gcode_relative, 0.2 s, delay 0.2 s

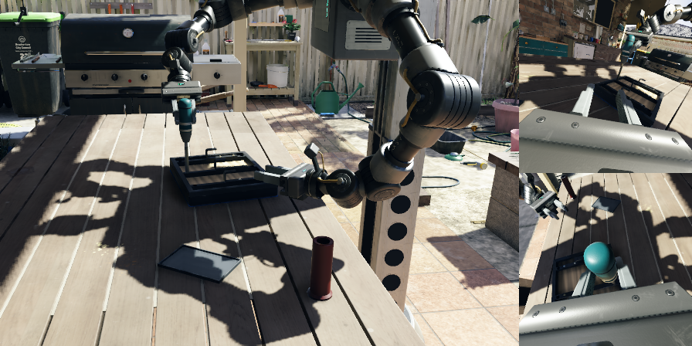R 519 71 202, -15 75 -65, 98 20 0, 36. L 312 323 131, 81 -58 -2, -58 -81 1, 40. Base. Camera 407 1458 543, -7 -94 -34, -100 7 2

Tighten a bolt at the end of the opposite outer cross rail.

T1 G91 G1 X0.0 Y0.3 Z-0.2 A0.0 B0.0 C0.0 S26.5
